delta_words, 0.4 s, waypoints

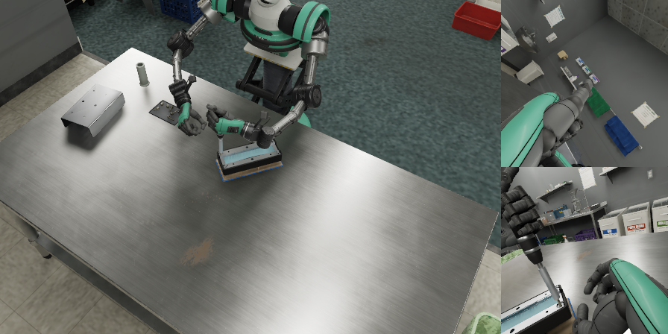R -191 1229 1182, 72 52 -46, -43 -19 -88, 6, tips 18 32 106, 18 63 108, 7 43 74, -10 40 66, -21 39 60. L -140 1054 1148, -55 -18 81, 80 15 58, 0, tips 66 -95 79, 22 -43 75, 5 -42 74, -11 -38 72, -29 -43 73. Base. Camera 1349, 0 77 63, 100 1 0

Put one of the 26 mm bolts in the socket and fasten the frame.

R right 0 open 1t500500500i500500500m500500500r500500499l500500500 L left 9 down 5 away 20 tipnear 4 tipright 2t498499500i500500497m500499496r500499496l500500499 B500500500
